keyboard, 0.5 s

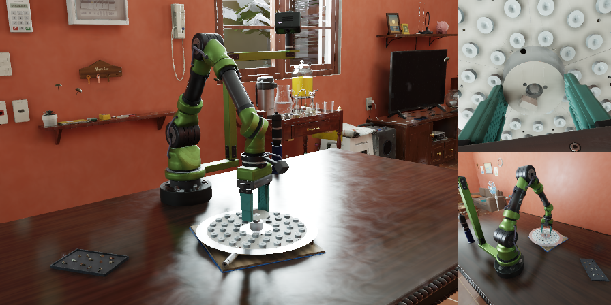R 55 403 1134, 0 100 -1, -56 -1 -83, 68. Camera 1228, -1 21 98, 100 3 0

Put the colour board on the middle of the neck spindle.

> d1 f8 x10
